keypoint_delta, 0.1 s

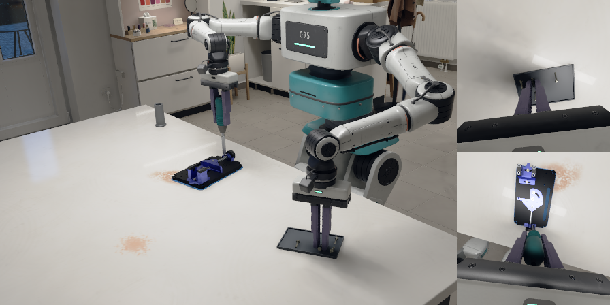R -58 547 1602, 0 100 0, -73 0 68, 35. L 182 688 1045, 0 100 0, -91 0 41, 9. Base. Camera 703, -2 38 92, 100 6 0

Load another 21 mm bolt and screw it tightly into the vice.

R500499500493500507507500493 L500501500508500496492500504 B500500500
